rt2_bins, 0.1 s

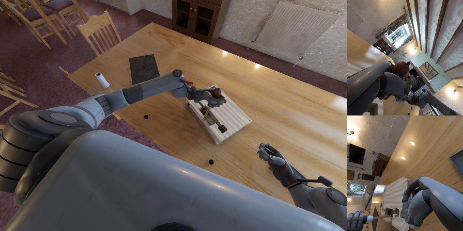R 360 -286 121, 35 94 1, 77 -29 -56, 0, tips 18 39 107, 24 50 109, 6 43 72, -13 41 64. L 422 -71 232, -68 -73 5, -73 68 -4, 0, tips 38 -59 105, 24 -37 70, 6 -36 69, -12 -33 63. Base. Head 21 62. Camera 110 23 648, 44 17 -88, 36 -93 0

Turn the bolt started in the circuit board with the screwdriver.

0 128 128 128 128 128 128 255 128 128 128 128 128 128 128 128 128 128 128 128 126 130 128 130 129 114 255 128 128 128 128 128 128 128 128 128 128 128 128 128 128 128 128 128
